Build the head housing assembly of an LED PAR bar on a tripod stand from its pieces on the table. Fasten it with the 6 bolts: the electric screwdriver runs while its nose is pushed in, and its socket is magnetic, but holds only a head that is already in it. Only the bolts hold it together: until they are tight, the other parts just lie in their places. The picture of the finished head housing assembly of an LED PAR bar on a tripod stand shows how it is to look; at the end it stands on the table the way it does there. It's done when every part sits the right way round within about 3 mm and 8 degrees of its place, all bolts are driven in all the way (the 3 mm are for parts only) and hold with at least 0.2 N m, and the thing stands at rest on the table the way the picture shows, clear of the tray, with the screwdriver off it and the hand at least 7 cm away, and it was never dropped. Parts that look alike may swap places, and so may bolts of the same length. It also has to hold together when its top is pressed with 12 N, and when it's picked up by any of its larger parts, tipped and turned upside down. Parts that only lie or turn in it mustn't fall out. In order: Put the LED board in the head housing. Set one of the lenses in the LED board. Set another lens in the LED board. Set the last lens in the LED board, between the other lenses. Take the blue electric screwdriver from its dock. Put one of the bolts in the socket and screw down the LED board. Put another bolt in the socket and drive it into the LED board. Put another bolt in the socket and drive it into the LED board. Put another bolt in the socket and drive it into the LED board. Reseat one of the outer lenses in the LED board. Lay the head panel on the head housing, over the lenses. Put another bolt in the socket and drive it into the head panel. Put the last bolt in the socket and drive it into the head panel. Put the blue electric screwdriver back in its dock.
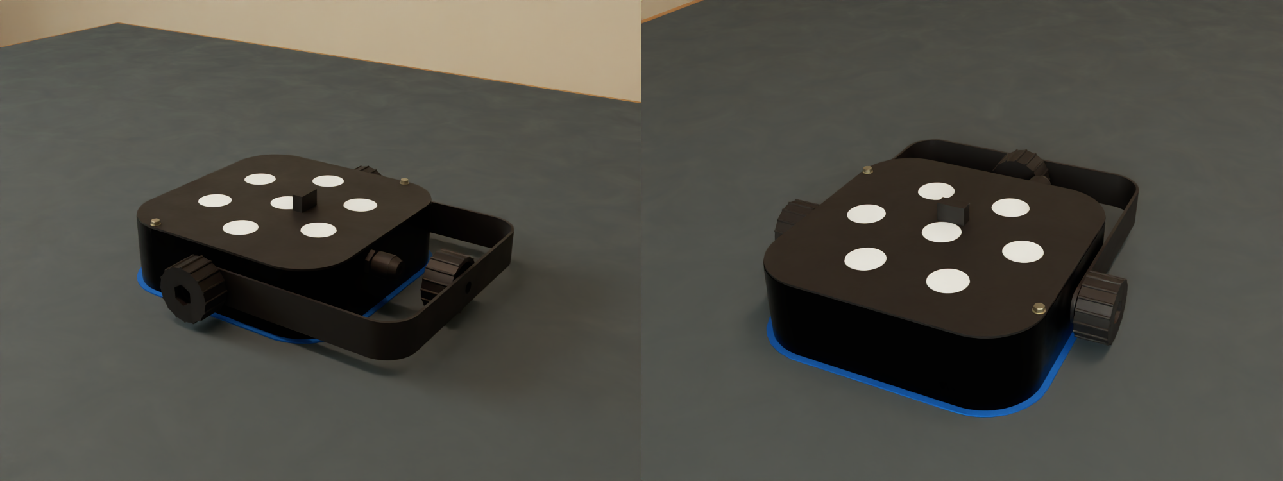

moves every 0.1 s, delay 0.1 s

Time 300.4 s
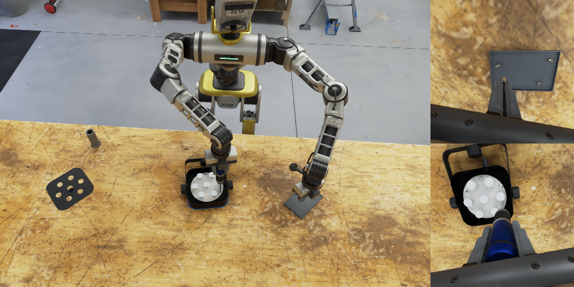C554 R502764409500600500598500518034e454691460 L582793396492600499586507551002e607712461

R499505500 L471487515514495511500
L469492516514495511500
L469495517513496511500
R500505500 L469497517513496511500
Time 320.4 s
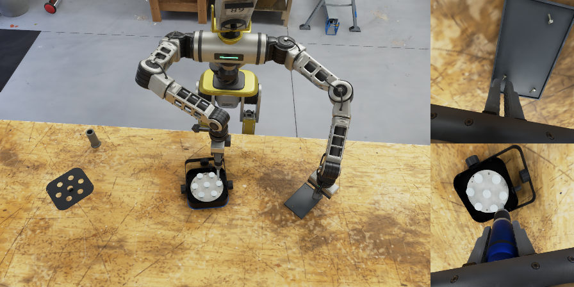C554 R500760425500600500508500600034e440688462 L605808407503600502434500575008e615716467

R500505500 L500505500
R500504501 L499504500
hold
R500499500 L500501500
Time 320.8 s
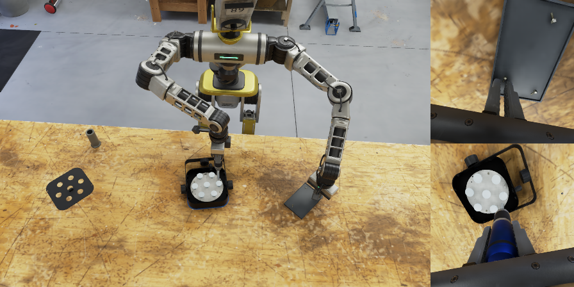C554 R500762425500600500508500600034e441689461 L605810407502600502434500575008e614717466

hold
hold
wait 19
L500500500500500500503
R500500500 L500500500500500500503
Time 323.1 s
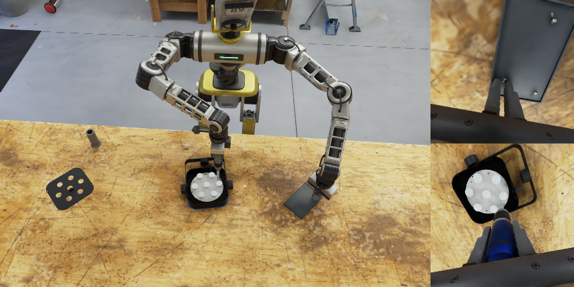C554 R500762425500600500508500600034e441689461 L605810407503600502433500575011e614717466

R501502500 L500500501500500500497
R501503500
R500504500 L500499500
R500506500 L499500499
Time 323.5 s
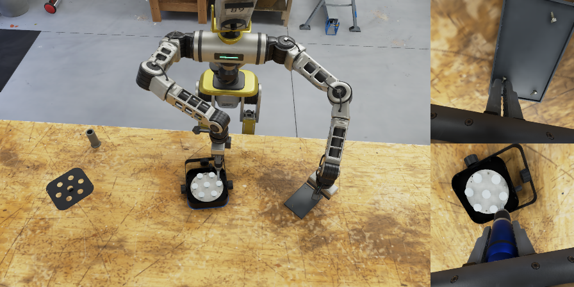C554 R500762425500600500508500600034e441690461 L605810407503600502433500575006e614717466

R499507500 L498500498
L498501498
hold
L499501499
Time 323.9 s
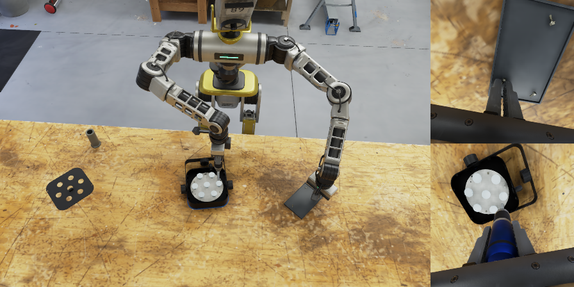C554 R500763425500600500508500600034e441690461 L604810407503600502434500575006e614717466

L500502499500500500494
hold
R500505500 L500501500
hold
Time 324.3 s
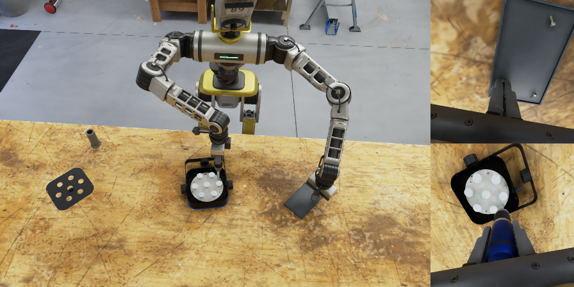C554 R500763425500600500508500600034e441690461 L604810406502600502433500575002e614718466

hold
hold
hold
L500497500
